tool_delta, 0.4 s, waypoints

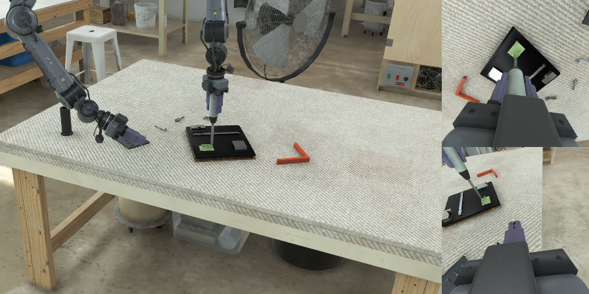R -237 795 1600, 89 45 -6, -7 0 -100, 2. L 15 719 1743, 0 100 0, -66 0 75, 34. Base. Camera 1663, 3 45 89, 100 -6 0

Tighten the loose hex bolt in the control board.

R500500500501499500499 L500501506501501500467 B500500500
